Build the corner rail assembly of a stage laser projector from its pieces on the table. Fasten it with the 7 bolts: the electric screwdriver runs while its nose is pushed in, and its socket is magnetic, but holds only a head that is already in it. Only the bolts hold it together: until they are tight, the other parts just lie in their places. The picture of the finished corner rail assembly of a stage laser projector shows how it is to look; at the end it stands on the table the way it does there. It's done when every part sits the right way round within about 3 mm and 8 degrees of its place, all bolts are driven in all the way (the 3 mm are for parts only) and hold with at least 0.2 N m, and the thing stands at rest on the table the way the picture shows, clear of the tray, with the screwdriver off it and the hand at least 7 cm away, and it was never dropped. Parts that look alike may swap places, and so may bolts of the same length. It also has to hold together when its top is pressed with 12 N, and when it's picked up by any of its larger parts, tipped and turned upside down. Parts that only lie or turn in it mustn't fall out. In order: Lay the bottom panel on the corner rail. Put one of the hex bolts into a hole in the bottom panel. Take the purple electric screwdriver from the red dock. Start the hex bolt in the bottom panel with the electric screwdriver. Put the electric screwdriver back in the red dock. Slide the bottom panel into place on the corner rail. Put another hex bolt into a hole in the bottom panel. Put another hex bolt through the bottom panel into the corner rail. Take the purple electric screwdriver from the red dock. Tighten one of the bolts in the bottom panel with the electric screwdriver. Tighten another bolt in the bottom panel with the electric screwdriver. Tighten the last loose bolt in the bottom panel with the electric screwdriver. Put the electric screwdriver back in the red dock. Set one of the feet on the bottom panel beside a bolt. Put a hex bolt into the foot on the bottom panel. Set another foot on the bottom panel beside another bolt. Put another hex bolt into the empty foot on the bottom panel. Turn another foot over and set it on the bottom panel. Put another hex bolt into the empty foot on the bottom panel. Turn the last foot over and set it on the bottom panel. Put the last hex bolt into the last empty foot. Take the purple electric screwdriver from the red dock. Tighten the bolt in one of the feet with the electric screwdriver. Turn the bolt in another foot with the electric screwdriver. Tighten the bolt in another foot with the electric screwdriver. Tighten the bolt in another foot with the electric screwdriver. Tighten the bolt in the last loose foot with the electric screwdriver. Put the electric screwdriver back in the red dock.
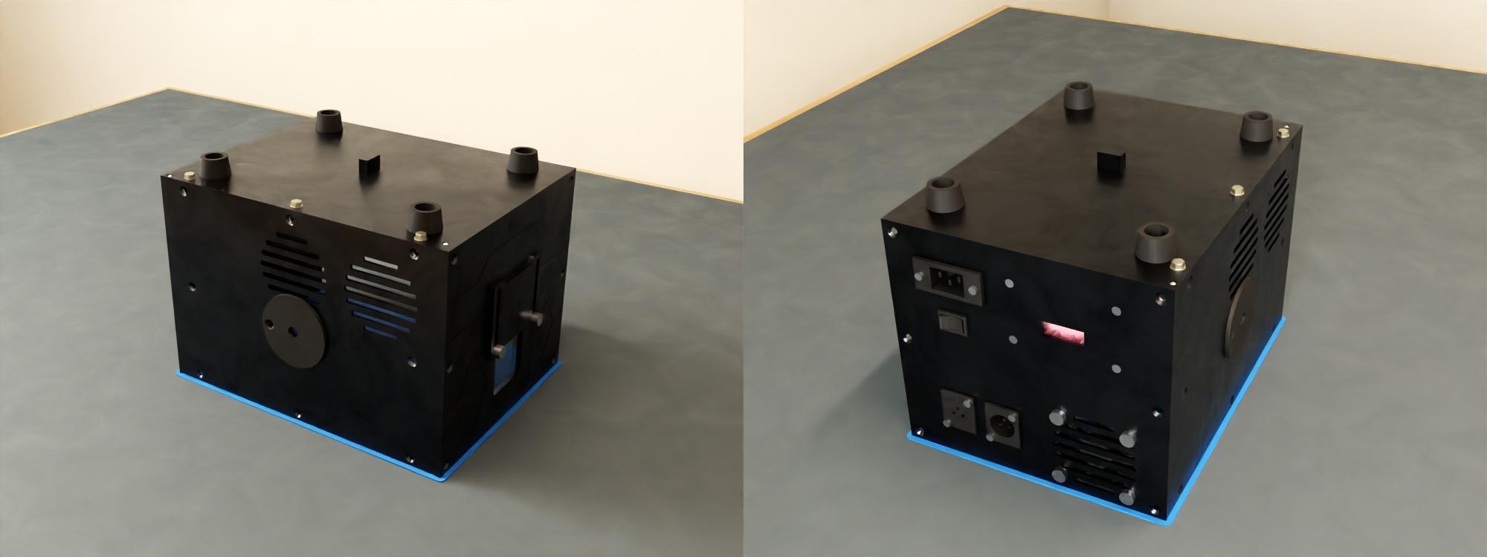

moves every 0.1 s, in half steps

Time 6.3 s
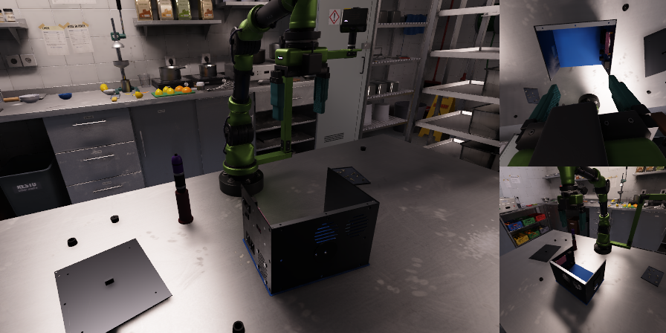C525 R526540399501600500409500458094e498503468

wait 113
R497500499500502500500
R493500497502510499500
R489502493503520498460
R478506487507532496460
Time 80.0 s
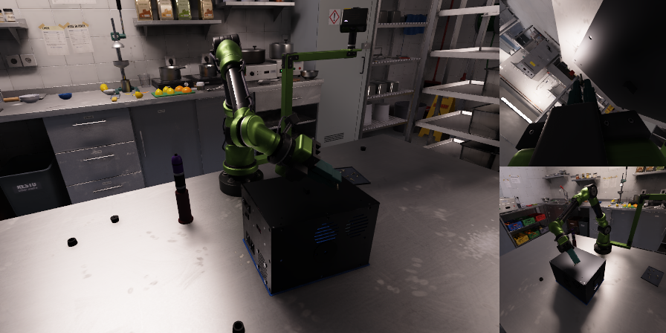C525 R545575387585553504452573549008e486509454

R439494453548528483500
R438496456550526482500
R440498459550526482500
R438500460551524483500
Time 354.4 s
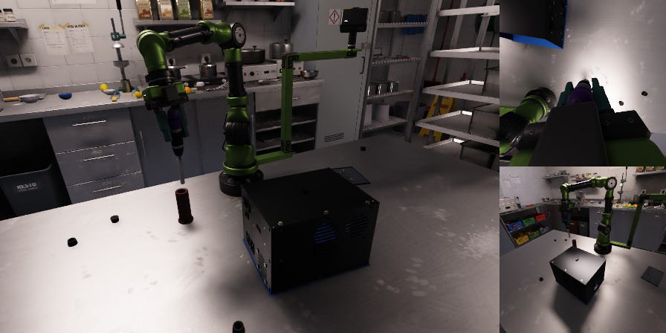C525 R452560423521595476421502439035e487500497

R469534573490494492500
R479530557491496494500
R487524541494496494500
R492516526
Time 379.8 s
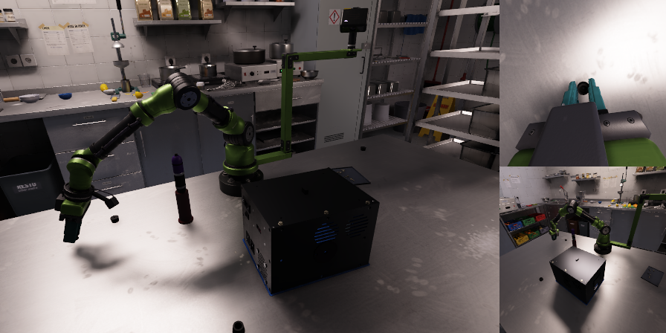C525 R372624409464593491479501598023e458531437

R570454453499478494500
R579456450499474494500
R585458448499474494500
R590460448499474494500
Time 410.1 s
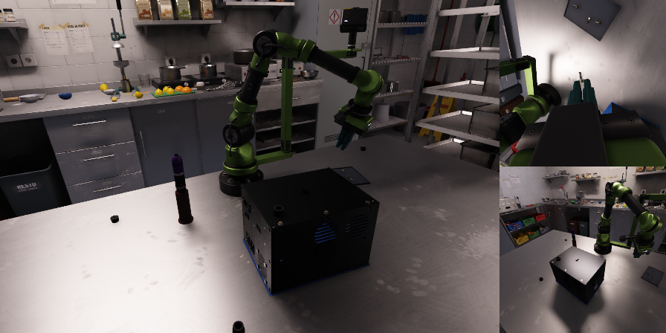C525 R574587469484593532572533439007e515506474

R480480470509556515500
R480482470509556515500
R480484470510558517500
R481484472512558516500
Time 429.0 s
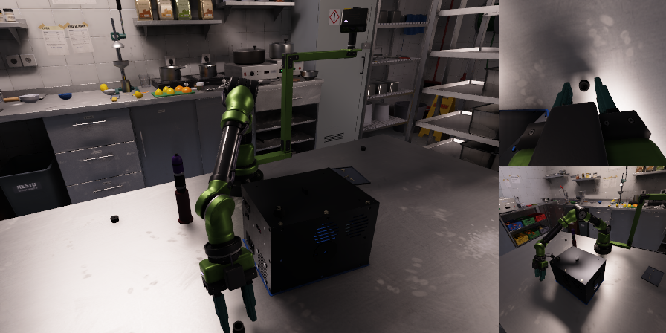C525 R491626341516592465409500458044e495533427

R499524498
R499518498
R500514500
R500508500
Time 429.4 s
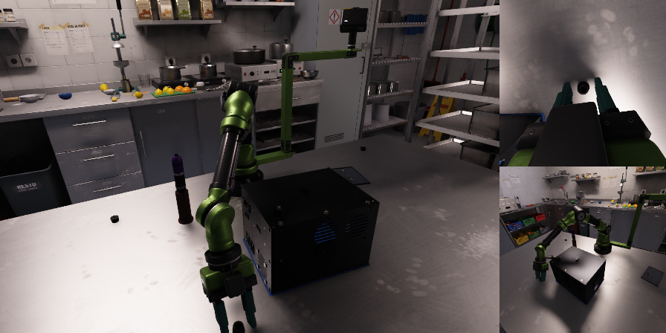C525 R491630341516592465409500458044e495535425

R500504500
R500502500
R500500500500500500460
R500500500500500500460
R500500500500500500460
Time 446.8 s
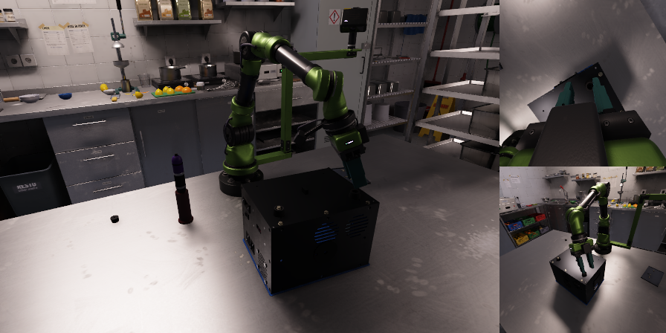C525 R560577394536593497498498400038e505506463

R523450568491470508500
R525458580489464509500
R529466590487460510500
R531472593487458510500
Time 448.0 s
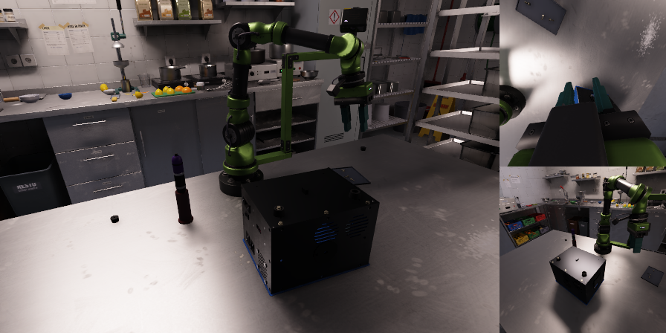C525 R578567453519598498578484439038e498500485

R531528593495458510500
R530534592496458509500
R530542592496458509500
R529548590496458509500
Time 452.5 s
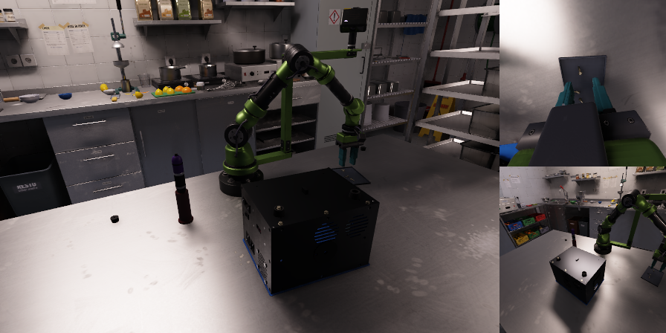C525 R596622508500600500596500528038e539518483

R499508498
R497516499500498500500
R496522498
R498524497500498500500
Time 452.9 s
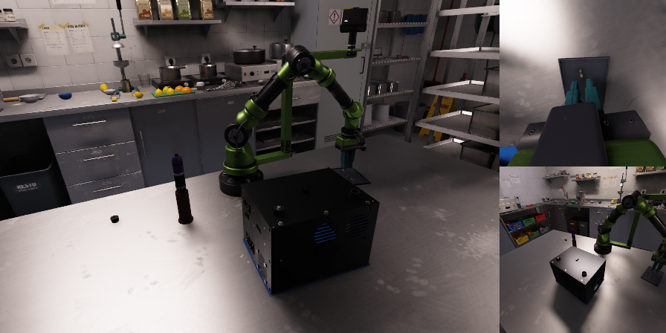C525 R595625508500600500596500529015e540519482

R499524498
R498522501
R498516501
R500512500
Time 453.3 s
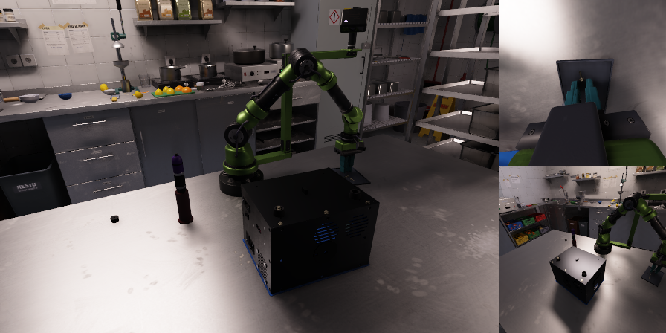C525 R595629508500600500596500529015e542521482

R500510500
R500508500
R500506500
R502504499
hold
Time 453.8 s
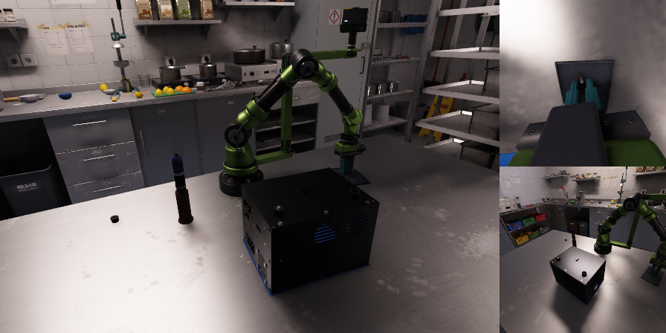C525 R595631508500600500596500529015e543522482

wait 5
R499504498500498500497
R499504498500498500496
R499504498500500500508
R502504499500500500508
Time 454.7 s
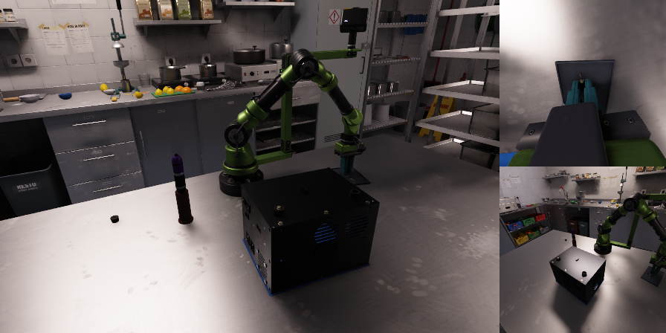C525 R595631508500600500595500530011e543522482

R500504500500500500497
hold
hold
hold
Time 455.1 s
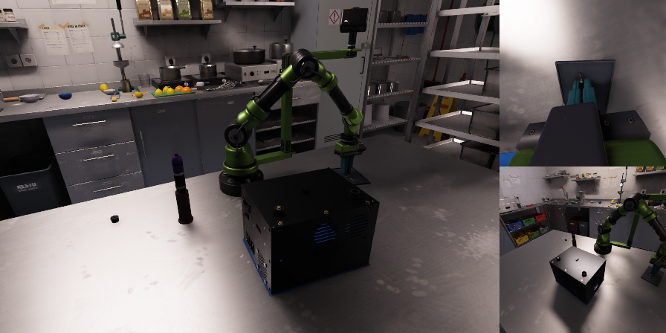C525 R595631508500600500596500530007e543522482

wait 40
R500502500
R502500499
R501494497
R498484492497502502500
R494470483493504504500
R491460470487506510500
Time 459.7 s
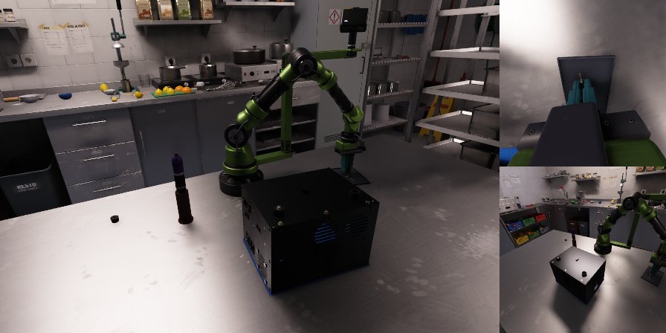C525 R595628506498600498596502528007e541520482

R489454451480510517500
R484450435472514524500e501500497
R480450421464516529500e509508492
R478450413459518529500e515514493
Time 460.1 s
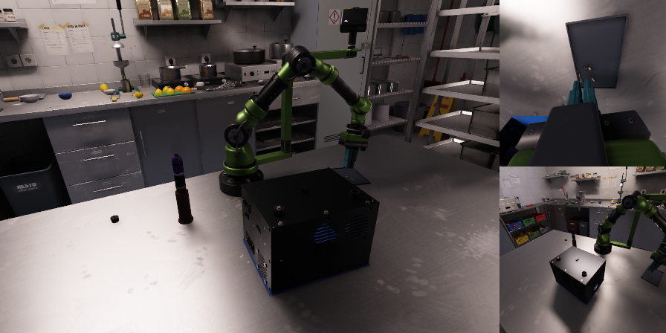C525 R592619495485597483596518519007e541520482

R477450409457520529500
R477450404457520526500e517516497
R476450402456518524500
R474450399455518523500e513516490
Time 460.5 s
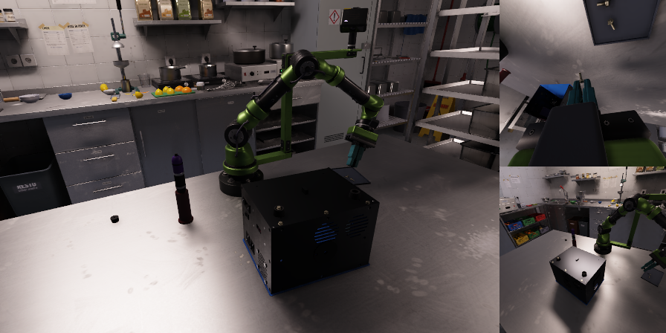C525 R587607473461581456591541493007e543522482

R475450401456516520500
R477452397457516517500e512512488
R479452396457514514500
R479452396459514513500
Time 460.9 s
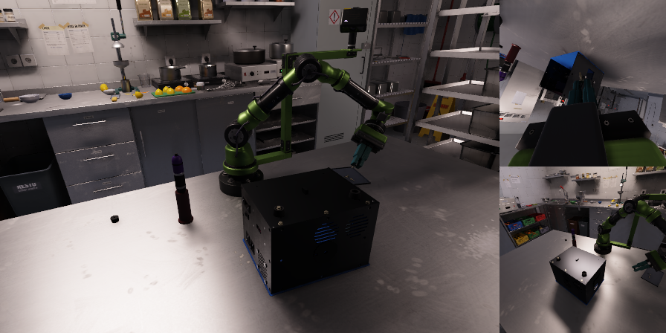C525 R582596451446559440584545469007e546525480

R478452399460512510500
R477454397460510508500
R477456397463510504500e502506480
R475458398463508501500
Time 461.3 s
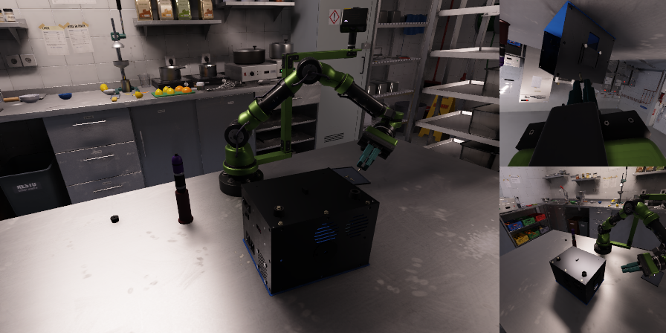C525 R578587432438539432578539452007e547526478

R475460398465508500500
R477462397467506496500
R475462398468506494500
R474464399470504493500
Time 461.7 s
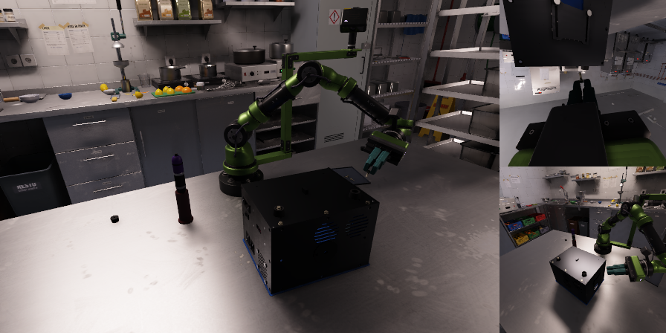C525 R574579410435523428576524439007e547528472

R472472407473504491500
R474478418478504490500
R477486435482502490500
R480492451487500489500
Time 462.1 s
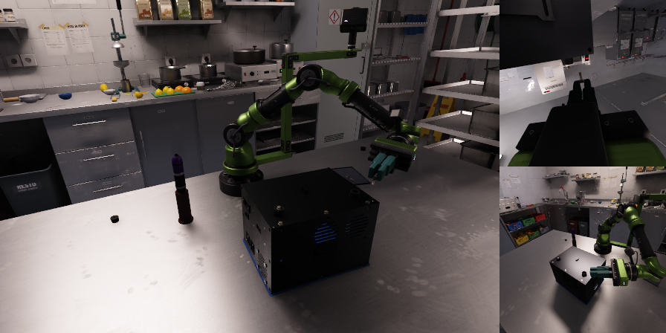C525 R568573391433514427574507433007e546530465

R484496470491500494500
R490498483495500496500
R495500491
hold
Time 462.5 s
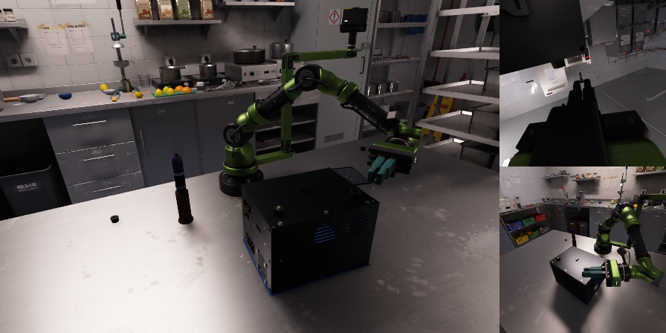C525 R565572385434513426574499433007e544529463

hold
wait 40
R498502501
R495502503
R486502508
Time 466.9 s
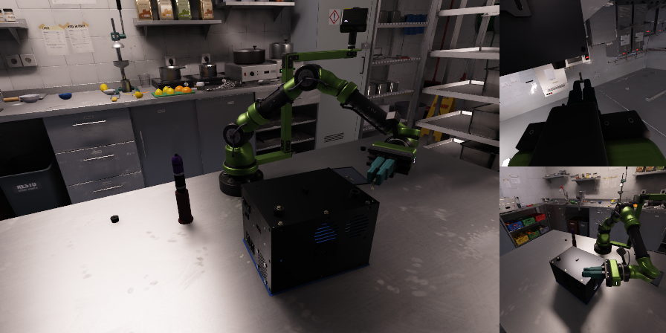C525 R565573385434513426574500433007e544529463

R473502514
R466504518
R468508517
R478512511
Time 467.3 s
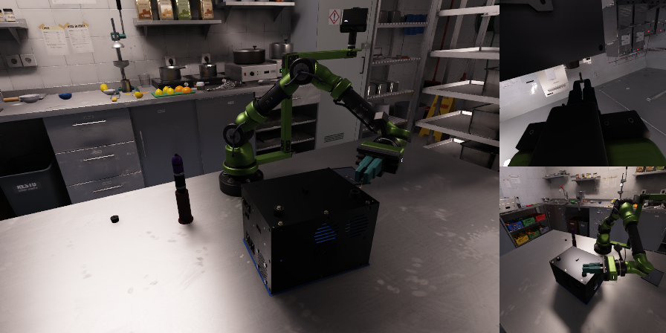C525 R559573388434513426575499433007e540525465

R489516505
R497516502500502500500
R498516501
R500514500
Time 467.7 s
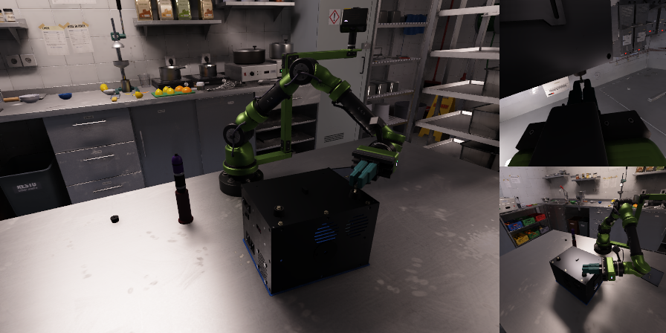C525 R557577389433513427574499433007e541525464

R500512500
R500508500
hold
hold
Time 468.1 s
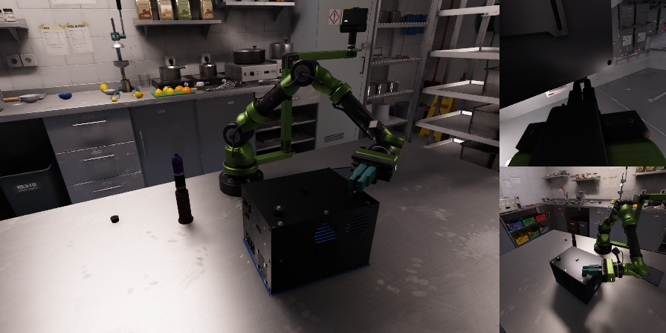C525 R557579389433513427574499433007e541526464

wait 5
R502502499
hold
R500504500
R500504500
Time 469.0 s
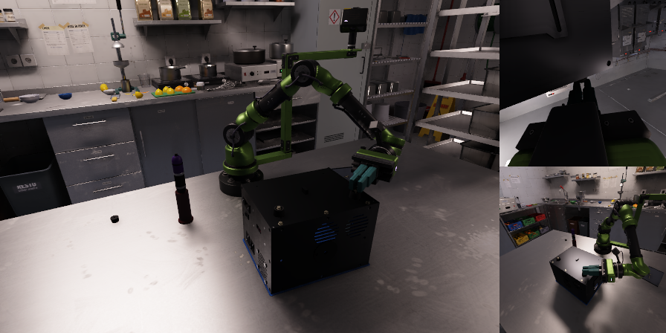C525 R557579388433513427574499433007e542526464

R501504502
R501504502
hold
hold
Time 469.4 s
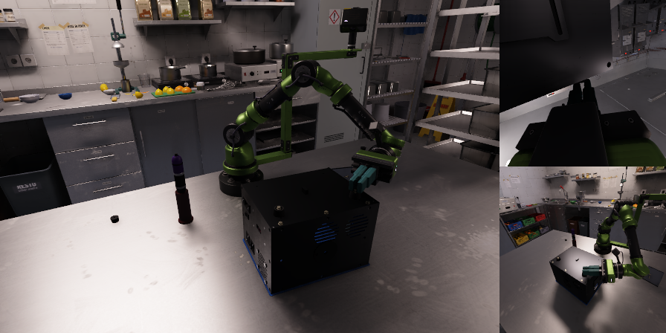C525 R557580389433513427574499433007e542526464

hold
hold
hold
Re509502515
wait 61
R500502500
R500500500
hold
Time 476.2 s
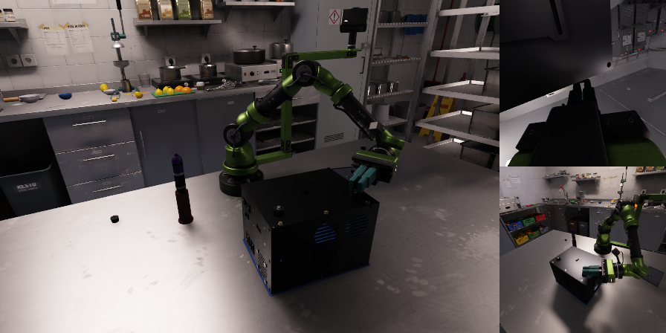C525 R557579389433513427574499433007e543527466

R500500500502500499520
hold
hold
hold
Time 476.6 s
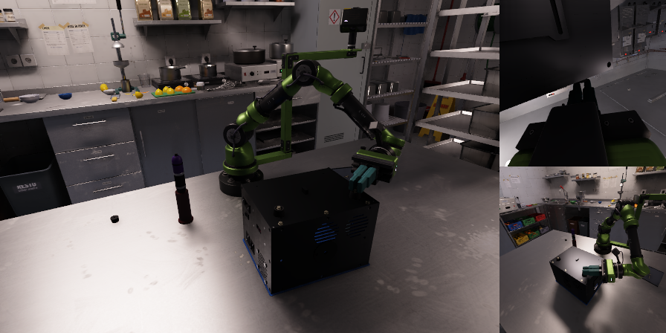C525 R557579389433513427574499433007e543526466

hold
hold
hold
hold
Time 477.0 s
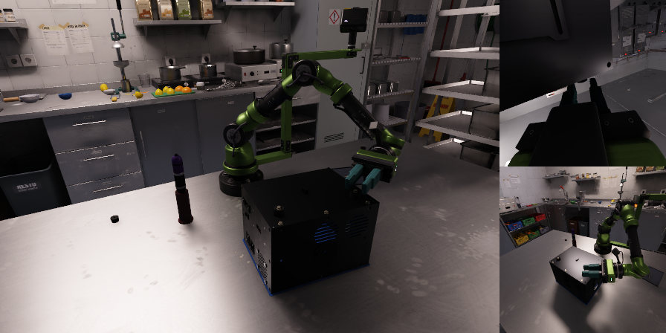C525 R557580389433513427574499433027e543526466

R500498500
R502494503
R506490510502500499500
R513490522506500494500
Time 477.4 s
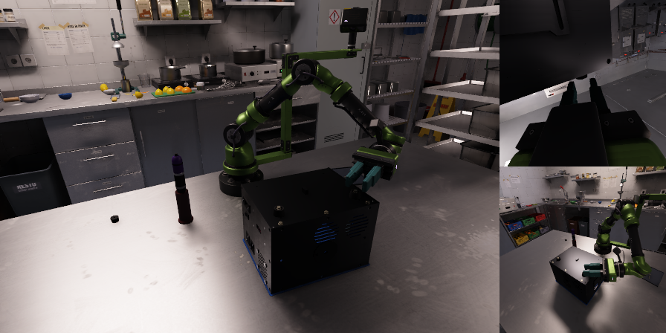C525 R558578390433514427574500433027e543526466

R518490534513500490516
R524496551524502481500
R529504567531504474500
R536512579538504470500
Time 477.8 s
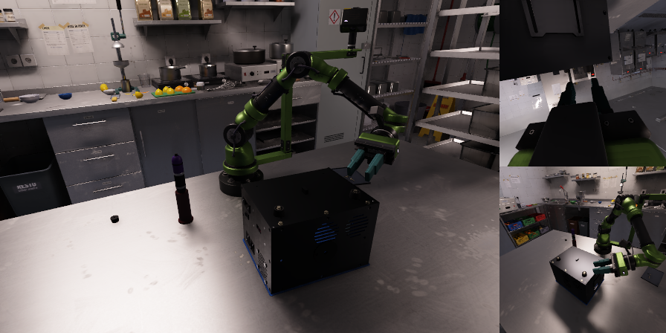C525 R562578400436533431573501432033e538521470

R539516587543504467500
R542520592544504464500
R544522595544502464500
R545524597542502465500
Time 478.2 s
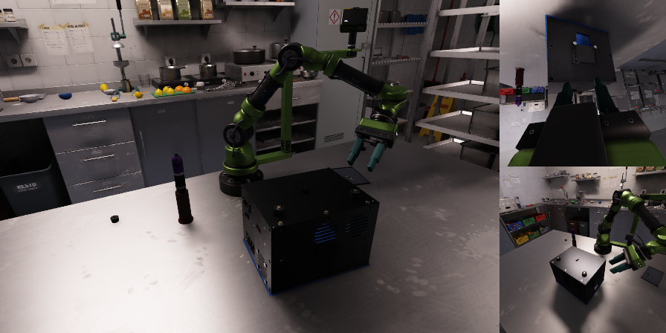C525 R572582422449571451573505432043e532515471

R547522600540502466500
R548522602540502466500
R547524605539502467500
R548524606537502468500
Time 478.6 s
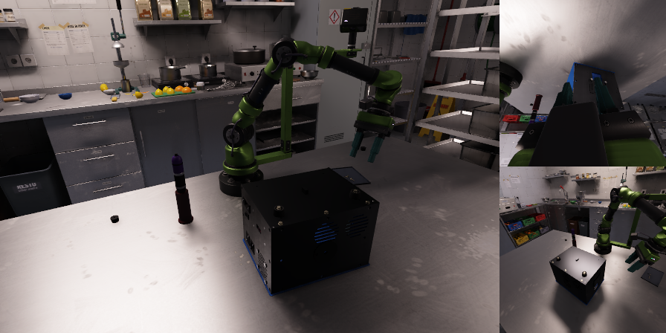C525 R582587444468592475574507433043e527512472

R551524607537502468500
R553522606535500469500
R550522605534500472500
R551522607531500474500
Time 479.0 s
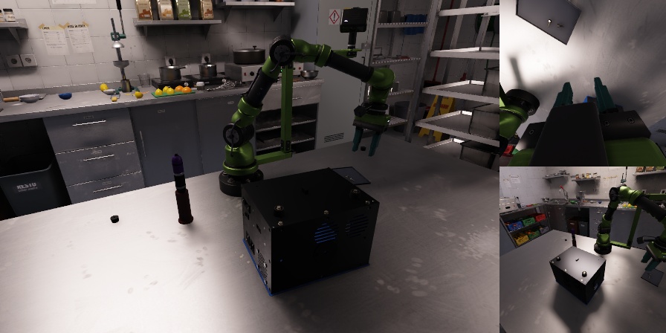C525 R592592467489599500575509435043e525511472

R550524605528500473500
R549524608528500473500
R548524606527500474500
R550524605525500476500
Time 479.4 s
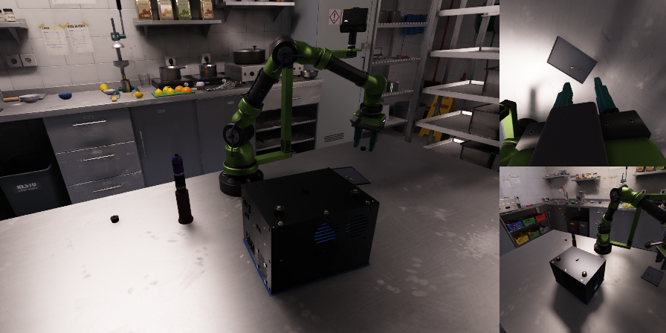C525 R603596490507598520577508437043e526511473

R550524605524498478500
R548526606521498480500
R547526605518500480500
R547528605516498481500
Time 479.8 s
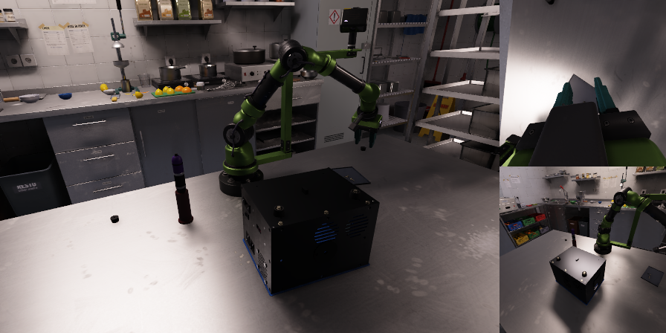C525 R613601513520592535578506438043e532515474

R546528603517498482500
R546528603516498483500
R546528603512498486500
R547530600511498487500
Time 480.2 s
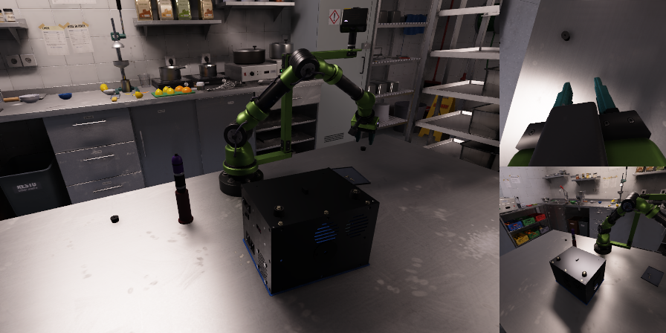C525 R621606533528586544580505440043e542522478

R547532598509498488500
R545534597507498489500
R543536593505498490500e549558538
R540536586505498492500e548564532
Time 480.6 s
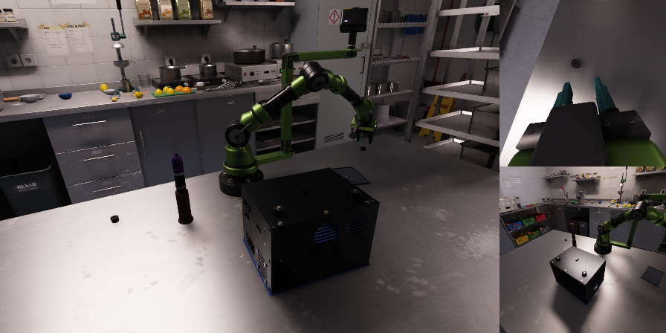C525 R631614556534580550581502441043e552532487

R537534576503498493500e541564533
R528532562e534558529
R521528546500498496500e528554516
R515522528e520542506
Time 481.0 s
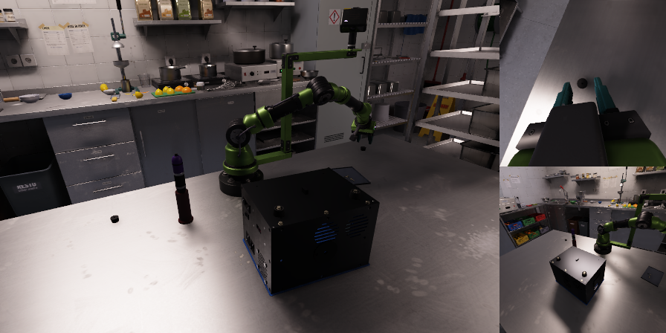C525 R636619568535578551582501443043e560545493

R510514517
R505508509e507518500
R502504503
hold
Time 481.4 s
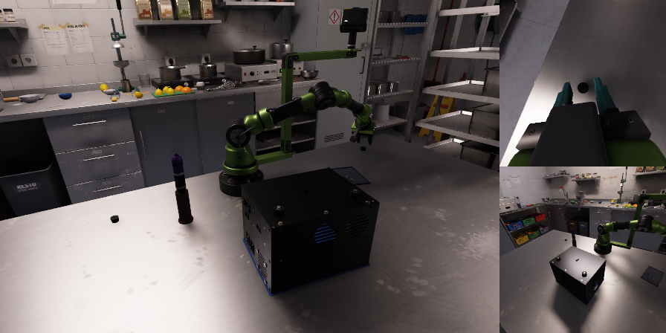C525 R637621570535578551582500443043e562549493

hold
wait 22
R500502500e503506493
R500504500
R498512501
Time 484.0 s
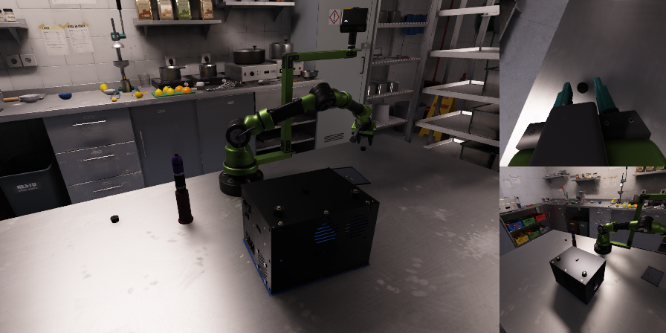C525 R637622570536578551582500442043e562550492

R497518502e505514497
R497524502
R498526501e507520496
R499524503
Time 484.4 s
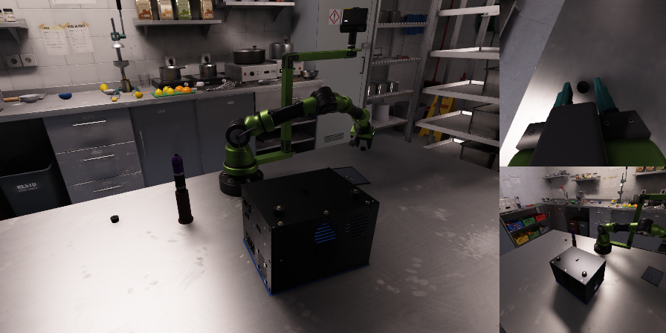C525 R637627570535579551582500443043e563553492

R498520501
R500512500e504514495
R500510500
hold
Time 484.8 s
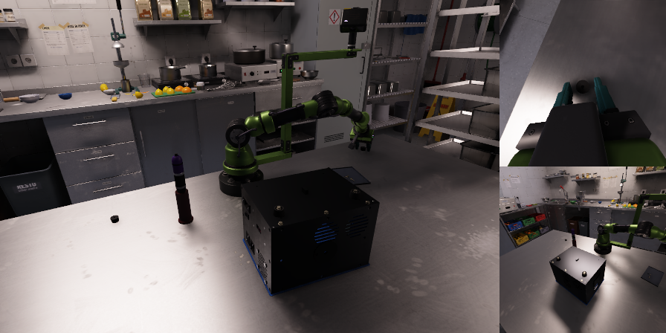C525 R637629570535578551582500442043e564556491

Re501508495
R500500500500500500460
R500500500500500500460
R498500501500500500460
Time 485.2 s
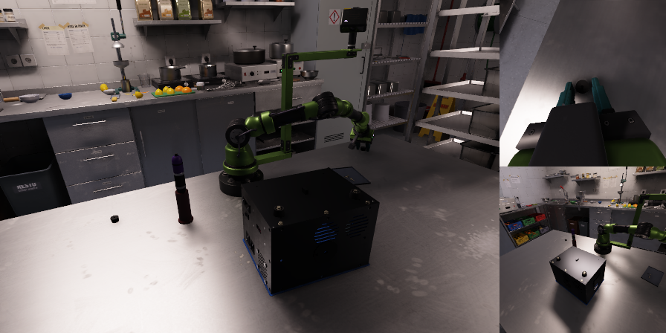C525 R637629570535578551582500442028e564557490

R498500501500500500465
hold
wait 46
R500498500
R500496500e501504495
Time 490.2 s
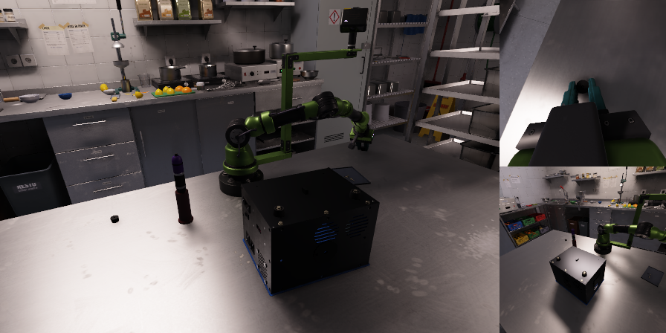C525 R636629570535578551582500442023e564556490

R500490496498500501500
R497484488498502504500
R494474475496506509500
R488472458494512518500
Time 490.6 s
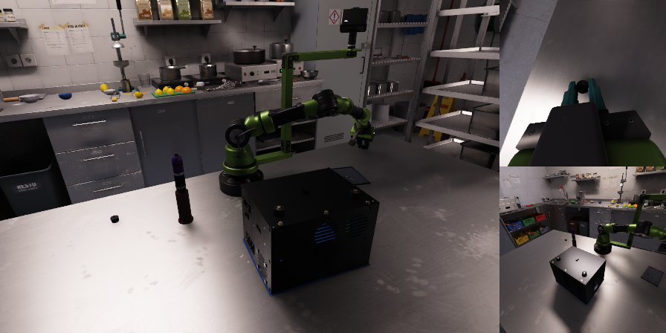C525 R636625566533581548580503440023e564554488

R482472439491518524500e487468475
R474478422490524530500
R467484410487528533500
R462490403488532538500
